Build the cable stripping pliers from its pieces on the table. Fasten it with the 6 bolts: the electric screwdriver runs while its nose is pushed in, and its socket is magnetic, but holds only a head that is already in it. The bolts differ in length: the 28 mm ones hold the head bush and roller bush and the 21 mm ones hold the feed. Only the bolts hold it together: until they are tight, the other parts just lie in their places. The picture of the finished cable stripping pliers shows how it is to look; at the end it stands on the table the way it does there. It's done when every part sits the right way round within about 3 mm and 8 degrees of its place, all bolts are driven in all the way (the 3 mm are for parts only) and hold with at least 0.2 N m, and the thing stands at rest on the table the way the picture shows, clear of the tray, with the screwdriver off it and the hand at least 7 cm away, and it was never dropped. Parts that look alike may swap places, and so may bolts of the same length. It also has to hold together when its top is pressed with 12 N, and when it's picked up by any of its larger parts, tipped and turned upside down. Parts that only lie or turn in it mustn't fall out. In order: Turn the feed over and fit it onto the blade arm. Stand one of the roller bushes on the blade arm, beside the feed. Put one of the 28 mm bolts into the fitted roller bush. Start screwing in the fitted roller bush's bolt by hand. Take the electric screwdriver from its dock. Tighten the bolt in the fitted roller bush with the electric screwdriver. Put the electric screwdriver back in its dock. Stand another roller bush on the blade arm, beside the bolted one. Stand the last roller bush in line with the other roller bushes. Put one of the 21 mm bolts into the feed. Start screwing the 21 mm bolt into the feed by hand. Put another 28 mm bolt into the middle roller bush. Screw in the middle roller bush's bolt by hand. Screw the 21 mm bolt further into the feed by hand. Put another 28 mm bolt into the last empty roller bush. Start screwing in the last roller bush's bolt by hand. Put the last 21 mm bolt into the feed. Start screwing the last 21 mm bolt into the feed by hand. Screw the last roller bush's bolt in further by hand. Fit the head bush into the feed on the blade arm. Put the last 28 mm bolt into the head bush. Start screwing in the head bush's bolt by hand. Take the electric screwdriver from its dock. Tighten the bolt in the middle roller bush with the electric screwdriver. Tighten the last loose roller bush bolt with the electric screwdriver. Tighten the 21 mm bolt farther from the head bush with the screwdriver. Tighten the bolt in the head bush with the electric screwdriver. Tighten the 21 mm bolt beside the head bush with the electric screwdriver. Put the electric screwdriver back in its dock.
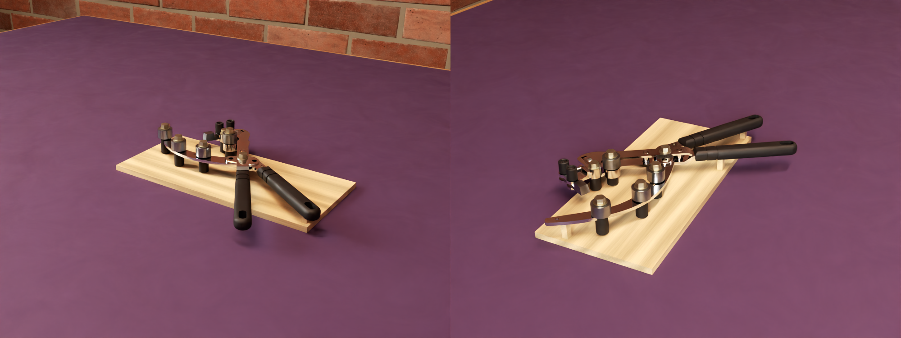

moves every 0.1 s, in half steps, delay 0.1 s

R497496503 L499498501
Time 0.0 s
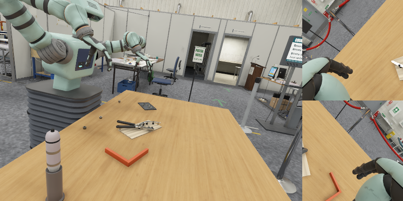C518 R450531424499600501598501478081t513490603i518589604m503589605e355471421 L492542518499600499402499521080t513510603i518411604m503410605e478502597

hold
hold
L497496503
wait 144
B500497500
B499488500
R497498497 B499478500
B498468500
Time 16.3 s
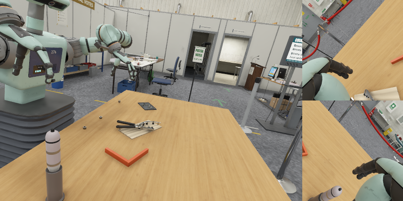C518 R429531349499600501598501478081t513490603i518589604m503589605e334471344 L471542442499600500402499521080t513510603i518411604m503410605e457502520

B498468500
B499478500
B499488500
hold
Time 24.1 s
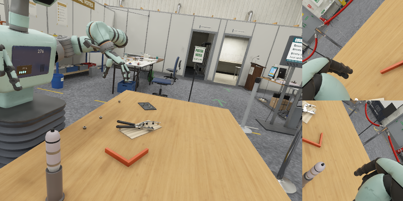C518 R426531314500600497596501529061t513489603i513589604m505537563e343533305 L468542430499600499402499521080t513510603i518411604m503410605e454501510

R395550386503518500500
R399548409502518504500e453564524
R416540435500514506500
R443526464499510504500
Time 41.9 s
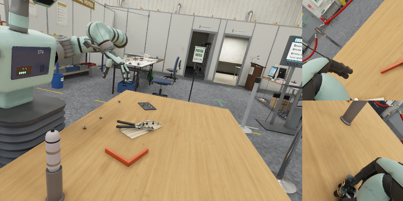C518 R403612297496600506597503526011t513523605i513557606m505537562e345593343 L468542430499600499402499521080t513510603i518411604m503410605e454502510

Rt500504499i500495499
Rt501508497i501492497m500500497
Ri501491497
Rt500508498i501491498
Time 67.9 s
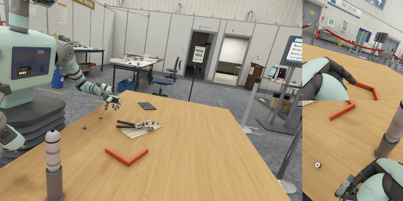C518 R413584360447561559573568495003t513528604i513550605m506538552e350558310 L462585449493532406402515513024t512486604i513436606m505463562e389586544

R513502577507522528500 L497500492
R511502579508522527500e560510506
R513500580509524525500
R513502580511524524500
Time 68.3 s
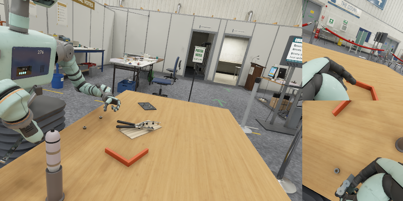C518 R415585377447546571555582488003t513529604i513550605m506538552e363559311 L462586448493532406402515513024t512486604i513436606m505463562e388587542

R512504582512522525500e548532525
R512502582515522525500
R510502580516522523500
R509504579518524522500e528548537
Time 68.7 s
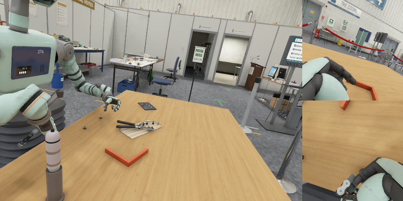C518 R417586393451530582538592489002t513529604i513549605m506538552e371564315 L462585448493532406402515513024t512486604i513436606m505463562e388586543

R509506579519524521500
R509506582521524519500
R513504577522524518500e508554551 L497496500499500499500
R521502569522522518500
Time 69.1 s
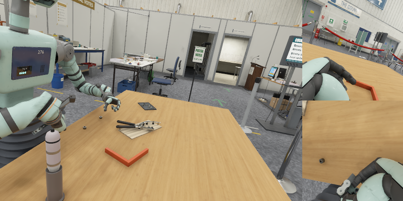C518 R420587413464508593519598499002t513529604i513549605m506538552e376578326 L462585448493532406402515513024t512486604i513436606m505463562e388587543

R533498555519522518500
R551498539518522519500e520528543
R563496529519522521500
R570494524519522521500
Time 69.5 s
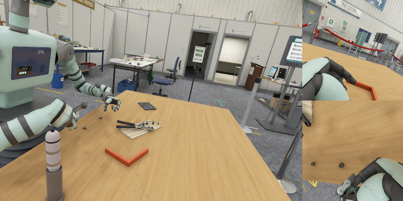C518 R429587423477492597507599510002t513529604i513549605m506538552e379583334 L461585448493532405402516513024t512486604i513436606m505463562e388586543

R573494521519522518500e526518543
R572492523520522516500
R569490523523524513500
R569492523524524512500
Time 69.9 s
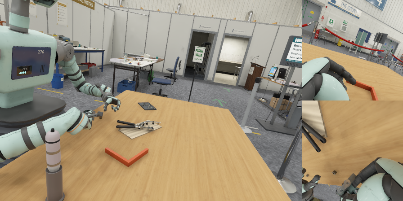C518 R447585429497472596495596528001t513529604i513549605m506538552e386587345 L462585448493532405402516513024t512486604i513436606m505463562e388586543

R569492523526524510500
R572492526527524509500e515520563
R566492526526522508500
R556494522523520505500
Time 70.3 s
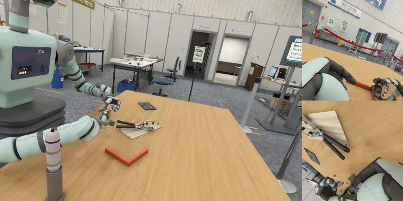C518 R463584434515454588493588547001t514530604i513549605m506538552e390591357 L462586448493532405402516513024t512486604i513436606m505463562e388586543

R540494515517516502500
R521494506510510501500
R507494501504506498500
R501496499
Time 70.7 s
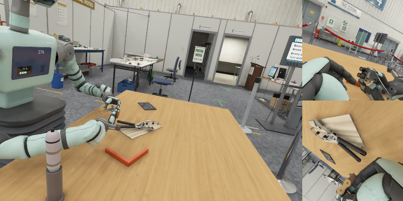C518 R469583436521447582496584555001t514530604i513549605m506538552e391592363 L462585448493532405402516513024t512486604i513436606m505463562e388586543

hold
hold
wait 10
Rt502506499
hold
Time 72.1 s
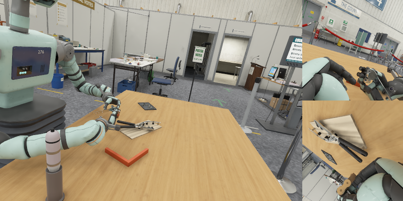C518 R469583436522447582497584555001t514530604i513549605m506538552e390592363 L461585448493532405402516513024t512486604i513436606m505463562e388586543

hold
Rt501505498
Rt500505498
Rt500506498i501493498
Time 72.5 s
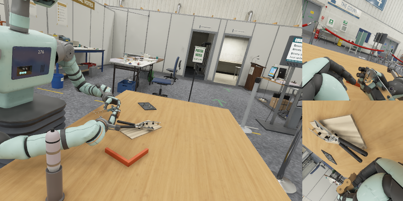C518 R469583436522447582497584555000t515531604i513548605m506538552e390592363 L461585448493532405402516513024t512486604i513436606m505463562e388586543

hold
Ri501494498
hold
hold
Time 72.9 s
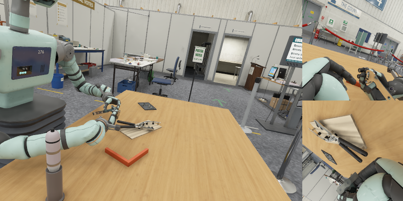C518 R469583436522447582497584555000t514532604i514546604m506538552e390592363 L461585448493532405402516513024t512486604i513436606m505463562e388586543

hold
hold
hold
hold
hold
hold
hold
hold
Ri500497499
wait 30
Rt500505498
hold
hold
Rt500505499
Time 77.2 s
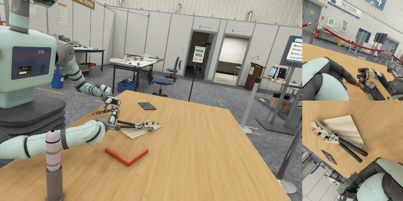C518 R469583436522447582497584555000t514532603i514547604m506538552e390592363 L461585448493532405402516513024t512486604i513436606m505463562e388586543

hold
hold
hold
hold
hold
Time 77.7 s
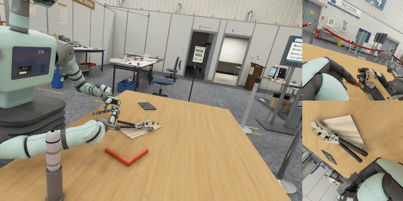C518 R469583436522447582497584555000t514532604i514547604m506538552e390592363 L461585448493532405402516513024t512486604i513436606m505463562e388586543

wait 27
Rt501505498
hold
hold
hold
hold
hold
hold
hold
hold
hold
hold
hold
Rt500505498
hold
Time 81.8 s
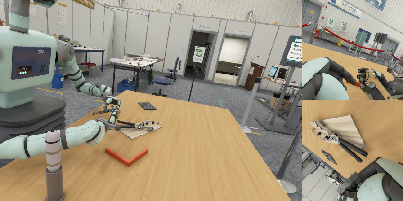C518 R469583436522447582497584555000t514533603i514547604m506538552e390592363 L461585448493532405402516513024t512486604i513436606m505463562e388586543

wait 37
Ri500497499
hold
hold
hold
Rt501505499
hold
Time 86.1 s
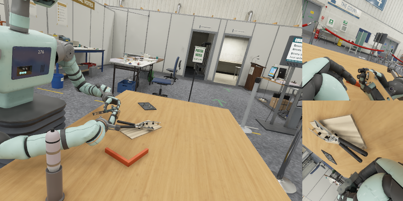C518 R469583436522447582497584555000t514533603i514547604m506538552e390592363 L461585448493532405402516513024t512486604i513436606m505463562e388586543

hold
L499496499
L500496497499498501500
L505498494492496503500
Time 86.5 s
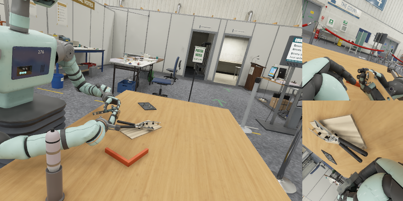C518 R469583436522447582497584555000t514533604i514547604m506538552e390592363 L462585448493532405402515513024t512486604i513436606m505463562e388586543

L510500490482492508500
L512498487476490511500
L516498485472488510500
L518498484471488508500
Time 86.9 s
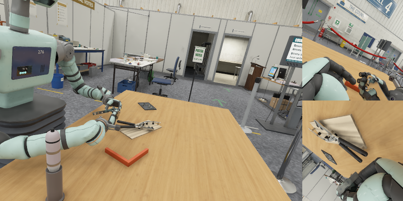C518 R469583436522447582497584555000t514533604i514547604m506538552e390592363 L465585446497517402401510505024t512486604i513436606m505463562e387589539

L516500485471488508500
L516500485472488507500
L512500484479490505500
L506498484489494503500
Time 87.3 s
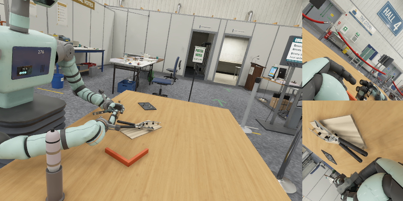C518 R469583436522447582497584555000t514533604i514547604m506538552e390592363 L470585442506494400400504493024t512486604i513436606m505463562e389592533

L502496483494496500500
L499496483
L498496485500500500500
L498496487
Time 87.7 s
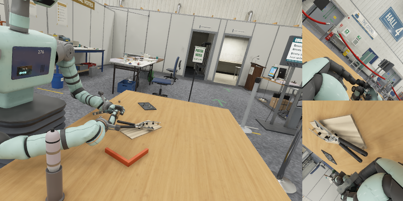C518 R469583436522447582497583555000t514533604i514547604m506538552e390592363 L470585439508491401400504492024t512486604i513436606m505463562e388595529

L500498492
L498498496
hold
hold
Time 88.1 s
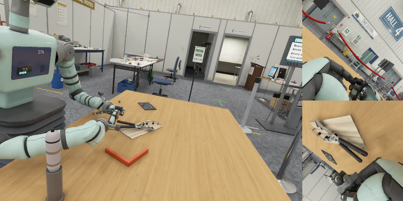C518 R469583436522447582497583555000t514533604i514547604m506538552e390592363 L470585437508491401400504492024t512486604i513436606m505463562e387597525

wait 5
Lt500496500i500504500
Lt500494500i500505500
Rt500505498 Li500506500
Lt500495500i500501500
Lt500498500i500504499
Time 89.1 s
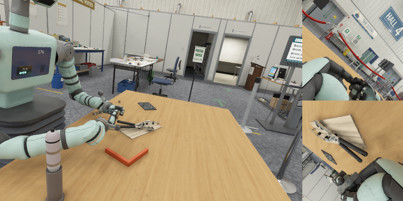C518 R469583436522447582497583555000t514533604i514547604m506538552e390592363 L470585437508491401400503492018t512482604i513439606m505463562e387597525

Lt501494499i501508498m500500498
Lt501493498i501510498m500500497
Lt501492498
Rt501505498 Lm500500497
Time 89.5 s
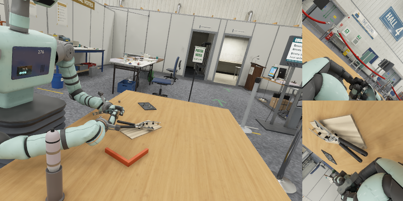C518 R469583436522447582497583555000t513533603i514547604m506538552e390592363 L470585437508492401400503492016t512481604i513440605m505463560e387597525

hold
Lm500500497
hold
Rt501504499i500498500 Lm500500497
Rt500501500i500499500
Rt500499500i500501500 Lm500500498
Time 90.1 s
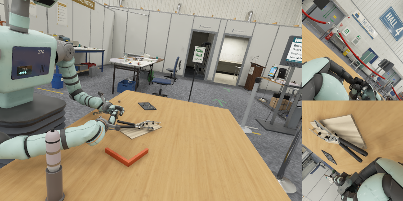C518 R469583436522447582497583555000t513532604i513548605m506538552e390592363 L470585437508491401400503492016t512481604i513440605m505463555e387597525

Rt500499500 Lm500499498
Rt500498500i500502500
Rt500497500i500503500
Rt500492500i499508500m500500502
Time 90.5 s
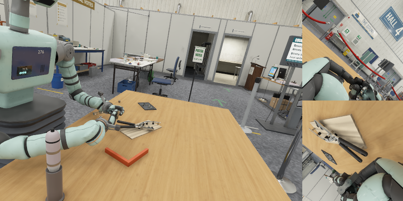C518 R469583436522447582497583555001t513530604i514549604m506538552e390592363 L470585437508492401400503492016t512480604i513440605m505462553e387597525

Rt500483500i499517500m500500503
Rt500480500i499522500m500499507
Rt500487501m500500505
Ri500505501m499500505
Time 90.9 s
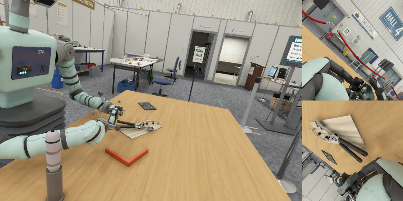C518 R469583436522447582497583555026t513514604i512567605m506537557e390592363 L470585437508492401400504492016t512480604i513441605m505462553e387597525

Ri500498501m499500504
Rm500499503
R497498497
R497498494i500499500
